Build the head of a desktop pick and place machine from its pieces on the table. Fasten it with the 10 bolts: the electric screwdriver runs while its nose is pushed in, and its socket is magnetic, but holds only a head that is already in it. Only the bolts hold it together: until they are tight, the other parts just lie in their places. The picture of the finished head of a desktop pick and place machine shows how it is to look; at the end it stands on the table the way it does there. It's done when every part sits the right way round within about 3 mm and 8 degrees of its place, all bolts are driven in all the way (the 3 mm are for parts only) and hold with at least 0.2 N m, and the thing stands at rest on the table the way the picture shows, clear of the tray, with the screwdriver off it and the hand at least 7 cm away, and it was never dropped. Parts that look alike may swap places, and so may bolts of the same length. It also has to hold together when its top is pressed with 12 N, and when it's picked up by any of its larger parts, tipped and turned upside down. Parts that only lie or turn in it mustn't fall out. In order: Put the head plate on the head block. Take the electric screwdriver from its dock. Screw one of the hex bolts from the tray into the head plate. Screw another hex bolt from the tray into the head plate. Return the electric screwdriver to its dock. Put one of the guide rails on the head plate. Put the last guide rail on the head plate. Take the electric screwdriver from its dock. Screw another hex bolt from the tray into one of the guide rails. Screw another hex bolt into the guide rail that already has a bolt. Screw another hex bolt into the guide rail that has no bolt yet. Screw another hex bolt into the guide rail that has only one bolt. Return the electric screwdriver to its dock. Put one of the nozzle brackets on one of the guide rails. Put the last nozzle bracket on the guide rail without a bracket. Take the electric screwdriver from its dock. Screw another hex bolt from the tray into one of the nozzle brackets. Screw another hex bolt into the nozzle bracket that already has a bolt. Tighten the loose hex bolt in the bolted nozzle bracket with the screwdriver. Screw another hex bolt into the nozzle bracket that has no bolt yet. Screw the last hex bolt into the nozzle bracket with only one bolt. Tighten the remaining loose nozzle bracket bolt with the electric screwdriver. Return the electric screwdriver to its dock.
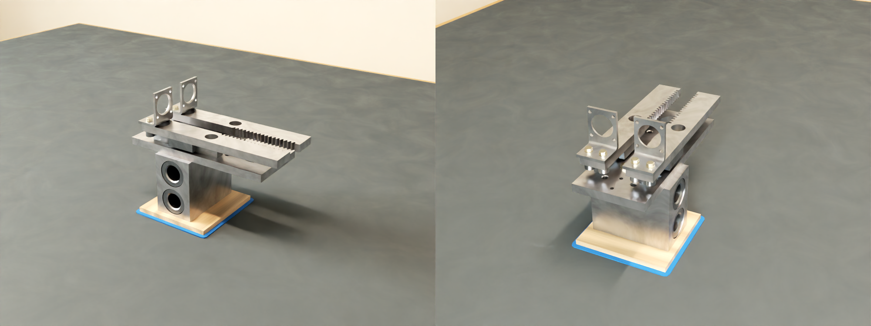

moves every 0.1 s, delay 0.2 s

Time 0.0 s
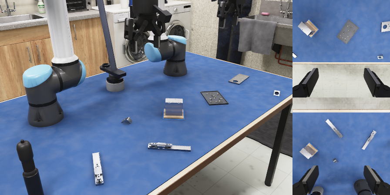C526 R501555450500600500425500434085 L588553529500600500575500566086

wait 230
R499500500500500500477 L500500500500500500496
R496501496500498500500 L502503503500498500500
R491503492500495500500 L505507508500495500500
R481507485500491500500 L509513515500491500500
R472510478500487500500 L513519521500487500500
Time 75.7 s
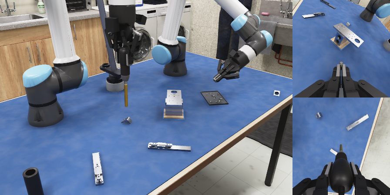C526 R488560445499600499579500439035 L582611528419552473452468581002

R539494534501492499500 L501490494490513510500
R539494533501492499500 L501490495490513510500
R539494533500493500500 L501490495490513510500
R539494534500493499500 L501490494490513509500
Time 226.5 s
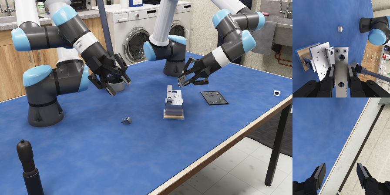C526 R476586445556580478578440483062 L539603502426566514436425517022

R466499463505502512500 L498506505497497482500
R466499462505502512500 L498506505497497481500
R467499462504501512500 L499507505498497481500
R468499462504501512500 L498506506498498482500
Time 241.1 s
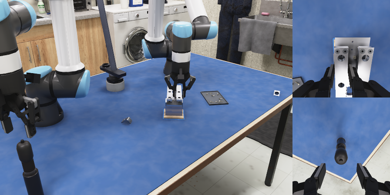C526 R422587385500600500595500468062 L537622509500600501400500510028

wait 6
L500500500
R500503500 L500498500
R500507500 L500494500
R500512500 L501489501
R500518500 L504486503500502500482
R500523500 L509486507500505500500
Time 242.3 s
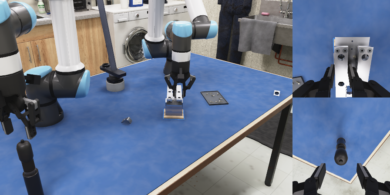C526 R422589385500600500595500468062 L537621509500600501400500510028

R500525500 L516489513500507500500
R500524500 L523493519500510500500
R500522500 L528496524500514500500
R500515500 L529500526500515500500
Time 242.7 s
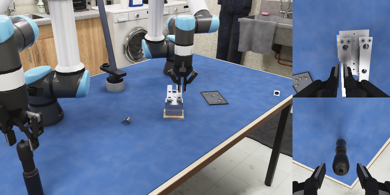C526 R422599385500600500595500468062 L542616513500600500402500518009

R500509500 L531503527500515500500
L531506526501515500500
R500501500500500500460 L531507527501515499500
R500500500500500500460 L531508527501515499500
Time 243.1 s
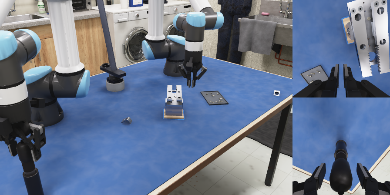C526 R422605385500600500595500468062 L555616525499600500408499540009

R500500500500500500460 L531508526500515499500
R500501501500500500490 L530509525500515499500
R500500501500500500490 L529510525501515500500
R500500500500500500490 L528512524501514500500
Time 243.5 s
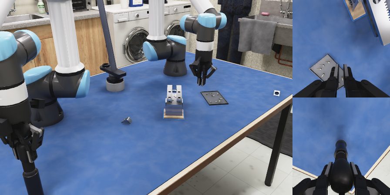C526 R422605385500600500595500468035 L569619536500600500420500560009

L527515524500514499500
L526517523500514499500
L523517520501513499500
L518518515501510499500
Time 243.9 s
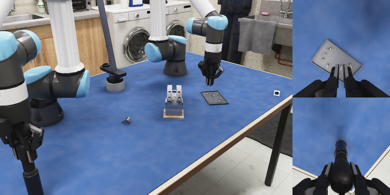C526 R422605385500600500595500468035 L581625547499600500435500576009

L512516509500506499500
L505515505
L502512501
L500509500
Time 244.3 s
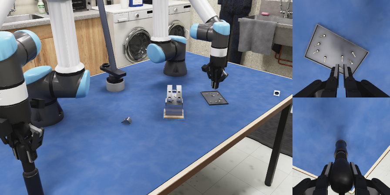C526 R422605385500600500595500468035 L588632553500600500446500584009

L500505500
hold
L500500500
hold
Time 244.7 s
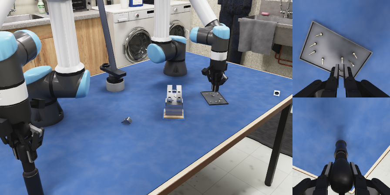C526 R422605385500600500595500468035 L588636553500600500445500584009

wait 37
L500501500
L500503500
L500506500
L500508501
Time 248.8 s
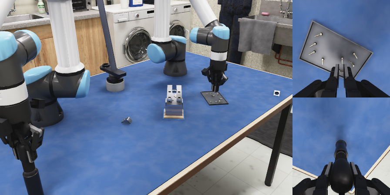C526 R422605385500600500595500468035 L588636553500600500445500584009

L501510501500499500500
L501509500
L500508500
L499505501
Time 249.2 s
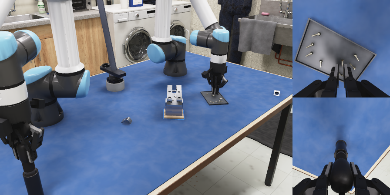C526 R422605385500600500595500468035 L588640553500600500445500583009

hold
L500501501
L500501500
hold
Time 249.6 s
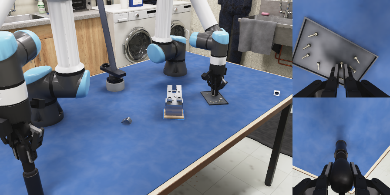C526 R422605385500600500595500468035 L588642553500600500445500583009

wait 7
L500500500500500500495
hold
hold
hold
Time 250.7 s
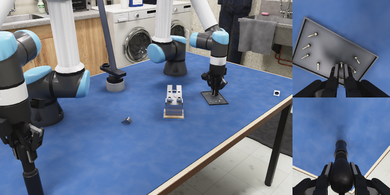C526 R422605385500600500595500468035 L588642553500600500445500583002

hold
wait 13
R500495500 L500498500
R500488500 L500494500
R500476500 L500488500
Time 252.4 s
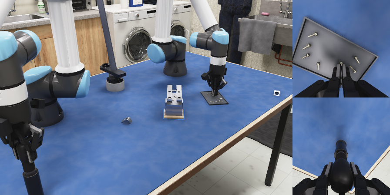C526 R422604385500600500595500468035 L588642553500600500445500583002

R500465500 L499483499500501502500
R500459500 L499482496499502505500
R500457500 L499483493498503508500
R500458500 L498485491497504511500
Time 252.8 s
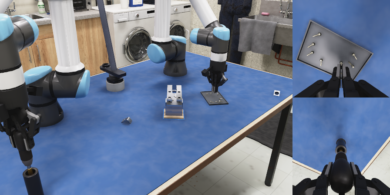C526 R422591385500600499595500468035 L588635553497600499446499584002

R501462500 L498486489496505514500
R503468502 L498487488496506516500
R506475506 L498488488496506516500
R515482513500499500500 L498488488496506516500
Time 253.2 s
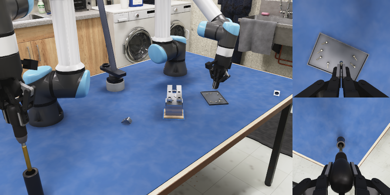C526 R423574386500600499595500468035 L587629548478597495453494588002

R524487521 L498487488496506516500
R531489528500498500500 L498487488496506516500
R536492532501498500500 L498487488496505516500
R538493534501498500500 L498487487496506516500
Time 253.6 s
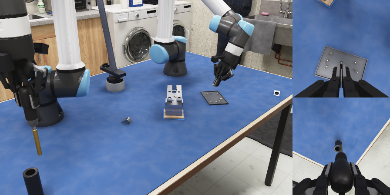C526 R432568394500600499595500470035 L586623543456590493463490592002

R538494534500498500500 L498487487496506516500
R537493533500498499500 L499488488496506517500
R539493534 L499487488496506517500
R538494534501498499500 L498487488496506516500
